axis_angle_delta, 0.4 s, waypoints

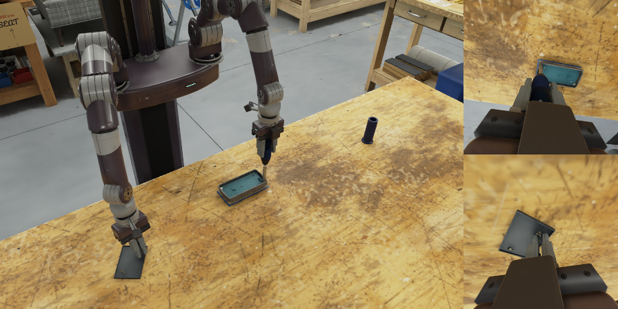R 506 -315 782, 22 4 -98, -17 99 0, 10. L 469 179 932, 0 0 -100, 0 -100 0, 37. Base. Camera 1256 -453 1767, -65 41 -65, 53 85 0

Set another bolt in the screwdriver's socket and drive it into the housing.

right position: 0.1 0.0 -0.5; rotation: 0.53 0.83 -0.19 0.2; gripper: 1.0
left position: 0.0 0.0 -0.3; rotation: -0.62 -0.78 0.08 0.2; gripper: 2.7
base: 0.0 0.0 0.0
